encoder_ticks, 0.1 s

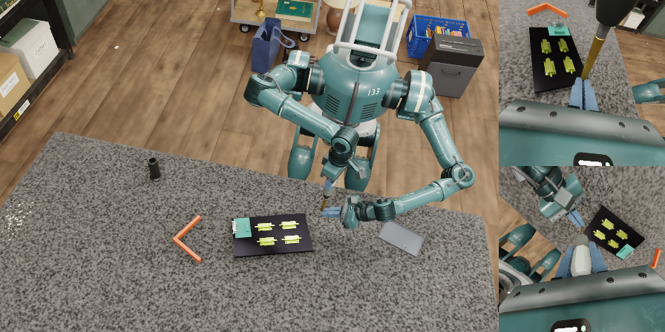R joints 118 16 -104 90 -63 86 4, 442 -25 286, 0 0 -100, 91 -42 0, 27. L joints 60 37 -76 95 -67 48 -60, 442 -13 111, -9 -84 -53, -99 10 0, 2. Torso joints 355. Base. Camera 1270 -137 1359, -61 -12 -79, -23 97 3
3393,2234,868,3070,1333,3022,2095,27,2727,2467,1187,3130,1289,2592,1360,2,355,0,0,2048

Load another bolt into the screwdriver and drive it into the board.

3393,2235,868,3073,1332,3020,2096,0,2726,2468,1189,3130,1292,2593,1359,11,355,0,0,2048
